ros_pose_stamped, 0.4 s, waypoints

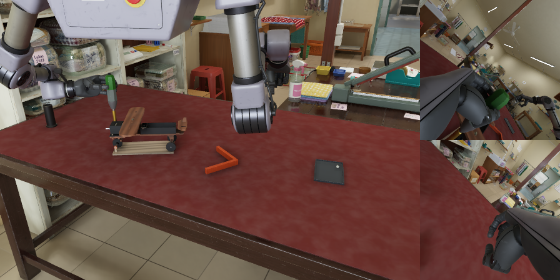R 449 -299 1002, 0 0 -100, 100 0 0, 5, tips 15 32 108, 22 60 109, 5 44 74, -11 40 66, -27 38 59. L 414 297 1009, -26 -96 -3, -96 26 -7, 27, tips 16 -25 124, 22 -68 126, 5 -67 125, -12 -66 122, -31 -61 109. Base. Camera -766 -344 1391, 88 19 -43, 21 -98 -1
right_pose: {position: {x: 0.4494, y: -0.2995, z: 1.0016}, orientation: {x: 0.708, y: 0.706, z: 0.002, w: 0.001}}
right_gripper: {position: 0.0049}
right_thumb: {thumb_x: 0.0153, thumb_y: 0.0321, thumb_z: 0.1081}
right_index: {index_x: 0.0221, index_y: 0.0602, index_z: 0.1094}
right_middle: {middle_x: 0.0050, middle_y: 0.0439, middle_z: 0.0742}
right_ring: {ring_x: -0.0113, ring_y: 0.0400, ring_z: 0.0658}
right_little: {little_x: -0.0271, little_y: 0.0377, little_z: 0.0591}
left_pose: {position: {x: 0.4143, y: 0.2967, z: 1.0090}, orientation: {x: 0.414, y: -0.586, z: 0.443, w: 0.538}}
left_gripper: {position: 0.0272}
left_thumb: {thumb_x: 0.0162, thumb_y: -0.0250, thumb_z: 0.1242}
left_index: {index_x: 0.0223, index_y: -0.0676, index_z: 0.1257}
left_middle: {middle_x: 0.0050, middle_y: -0.0668, middle_z: 0.1253}
left_ring: {ring_x: -0.0124, ring_y: -0.0658, ring_z: 0.1218}
left_little: {little_x: -0.0311, little_y: -0.0615, little_z: 0.1095}
base: {forward: 0.0000, left: 0.0000, turn_left: 0.000}

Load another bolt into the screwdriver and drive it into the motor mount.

right_pose: {position: {x: 0.4495, y: -0.3002, z: 1.0012}, orientation: {x: 0.708, y: 0.706, z: 0.002, w: 0.000}}
right_gripper: {position: 0.0047}
right_thumb: {thumb_x: 0.0154, thumb_y: 0.0324, thumb_z: 0.1081}
right_index: {index_x: 0.0224, index_y: 0.0602, index_z: 0.1094}
right_middle: {middle_x: 0.0050, middle_y: 0.0440, middle_z: 0.0734}
right_ring: {ring_x: -0.0115, ring_y: 0.0399, ring_z: 0.0652}
right_little: {little_x: -0.0273, little_y: 0.0376, little_z: 0.0584}
left_pose: {position: {x: 0.4129, y: 0.2968, z: 1.0058}, orientation: {x: 0.416, y: -0.586, z: 0.442, w: 0.537}}
left_gripper: {position: 0.0123}
left_thumb: {thumb_x: 0.0162, thumb_y: -0.0570, thumb_z: 0.1122}
left_index: {index_x: 0.0223, index_y: -0.0494, index_z: 0.1195}
left_middle: {middle_x: 0.0050, middle_y: -0.0573, middle_z: 0.1218}
left_ring: {ring_x: -0.0145, ring_y: -0.0620, ring_z: 0.1208}
left_little: {little_x: -0.0312, little_y: -0.0608, little_z: 0.1094}
base: {forward: -0.0002, left: 0.0003, turn_left: 0.000}
